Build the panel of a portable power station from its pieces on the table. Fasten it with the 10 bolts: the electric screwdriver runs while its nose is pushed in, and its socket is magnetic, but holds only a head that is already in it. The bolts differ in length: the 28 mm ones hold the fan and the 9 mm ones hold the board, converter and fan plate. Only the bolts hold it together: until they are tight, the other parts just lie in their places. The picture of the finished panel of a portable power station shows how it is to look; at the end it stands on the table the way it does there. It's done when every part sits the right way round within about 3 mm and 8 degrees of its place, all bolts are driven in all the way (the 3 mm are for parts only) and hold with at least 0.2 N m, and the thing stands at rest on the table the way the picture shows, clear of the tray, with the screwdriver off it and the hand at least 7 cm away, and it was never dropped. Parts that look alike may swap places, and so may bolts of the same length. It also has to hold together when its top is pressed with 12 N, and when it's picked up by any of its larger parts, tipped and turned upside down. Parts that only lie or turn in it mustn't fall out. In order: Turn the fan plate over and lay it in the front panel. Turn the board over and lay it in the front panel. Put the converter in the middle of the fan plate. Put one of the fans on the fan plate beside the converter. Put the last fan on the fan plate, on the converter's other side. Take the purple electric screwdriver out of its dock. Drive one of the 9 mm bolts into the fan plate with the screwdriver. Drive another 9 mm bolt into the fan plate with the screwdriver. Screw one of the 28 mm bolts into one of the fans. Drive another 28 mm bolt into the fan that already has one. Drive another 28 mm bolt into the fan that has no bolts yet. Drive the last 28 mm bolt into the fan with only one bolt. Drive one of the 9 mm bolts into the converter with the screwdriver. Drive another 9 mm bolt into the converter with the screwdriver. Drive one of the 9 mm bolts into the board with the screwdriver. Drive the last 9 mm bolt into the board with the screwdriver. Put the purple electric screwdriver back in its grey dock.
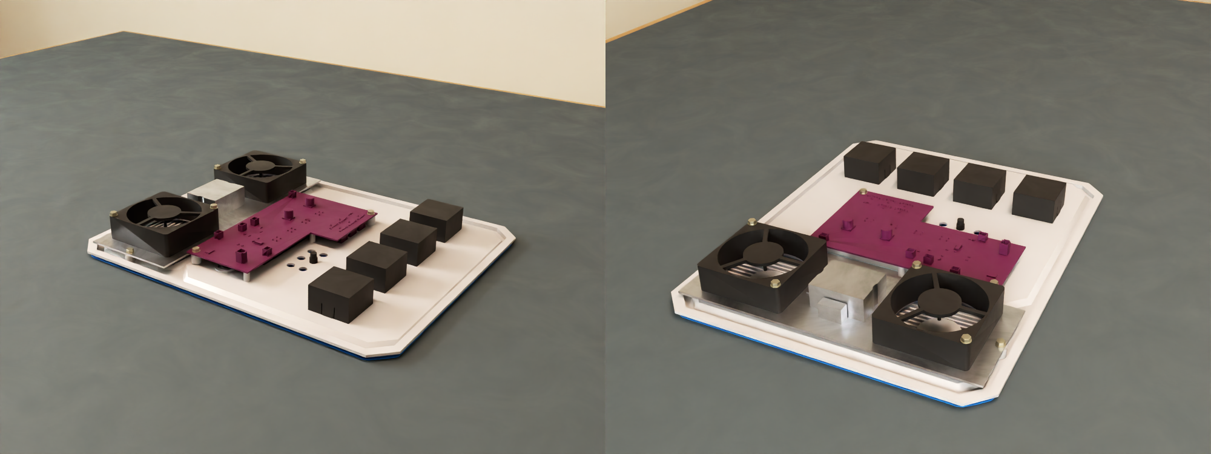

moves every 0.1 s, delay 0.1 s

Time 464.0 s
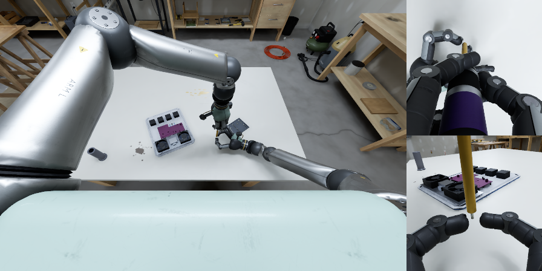C561 R520671342406503535535500594010t500485628i523600631m500513631r477600631e613612264 L520641344501600507461493592024t500511644i523497647m500469646r477509640e455536321 E500560

L494494500
R501498498500500499500t500501501i500501500m500499500 L488492503500502500500
R505496497498500495500 L478494506500505500500r500502498
R510494495497500490500 L467499509500509500500
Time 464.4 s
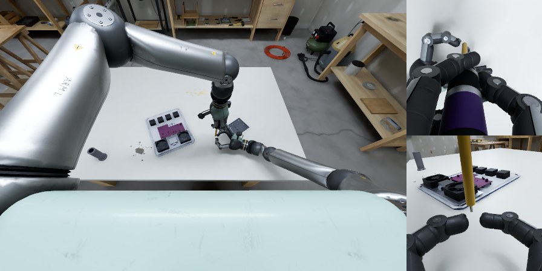C561 R521671342407505535535500594010t500485629i523603629m500513631r477602629e615610263 L516639346501600507463493593024t500511644i523497647m500469646r477509640e450534321 E500560

R516492492496499483500 L458506512500513499500r500501499
R520490491495497476500i500501499 L452510513500515499500e464498500
R521490492495495470500 L451510513500516500500
R519491492496491467500 L454509513500516500500
